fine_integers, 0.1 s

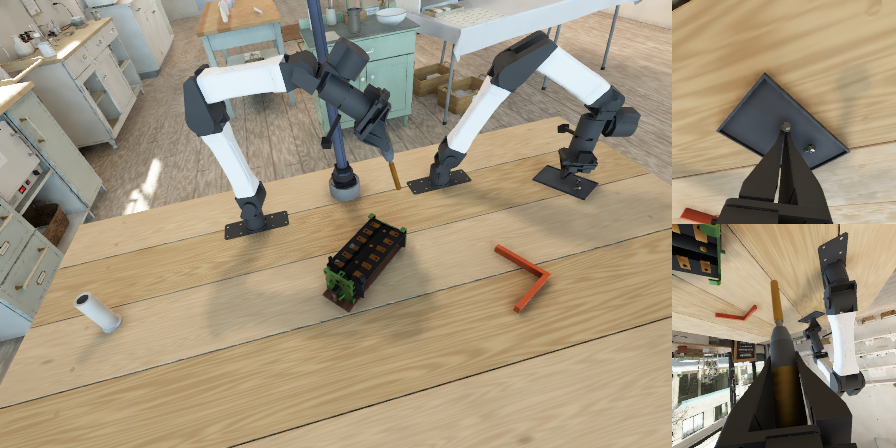R 177 76 261, 23 76 -61, -95 30 0, 30. L 181 645 16, 13 -8 -99, 49 87 0, 4. Camera 820 -148 682, -70 9 -70, 23 97 -11
17676,7628,26056,-13738,18684,6793,2960,18136,64536,1596,7617,28930,-637,384

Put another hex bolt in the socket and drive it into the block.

17684,7627,26061,-13725,18688,6793,2492,18135,64533,1596,7617,28925,-603,0
